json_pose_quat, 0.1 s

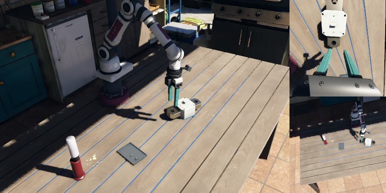R 386 10 119, -1 -3 -100, 90 -43 0, 40. Camera 943 -900 860, -52 65 -56, 80 60 -4
{"arm": {"position": [0.386, 0.010, 0.119], "rotation": [0.009, 0.845, 0.535, -0.012], "gripper": 0.040}}

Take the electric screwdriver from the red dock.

{"arm": {"position": [0.376, -0.040, 0.129], "rotation": [0.016, 0.851, 0.523, -0.029], "gripper": 0.043}}
